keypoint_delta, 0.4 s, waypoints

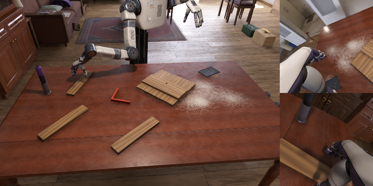R -437 777 1197, -2 100 -7, -97 0 25, 84, tips 15 -3 124, 21 97 126, 4 96 125, -12 97 121, -27 93 108. L 343 442 1316, 0 100 0, -58 0 82, 96, tips 15 12 123, 21 -106 124, 4 -106 125, -13 -107 122, -28 -104 102. Base. Camera 856, 0 62 78, 100 0 0

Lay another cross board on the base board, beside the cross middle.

R498532500494499501503499500t500500500i500500500m500500500r500500500l499504498 B500500500
